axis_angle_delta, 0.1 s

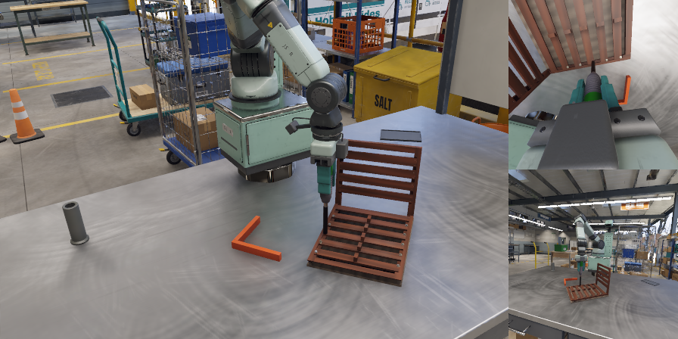R 432 -75 159, 1 1 -100, 62 -78 0, 29. Camera 1164 -625 656, -80 40 -44, 47 88 -6

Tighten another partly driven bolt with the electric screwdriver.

rotation: -0.99 -0.15 -0.08 0.2; gripper: 0.0
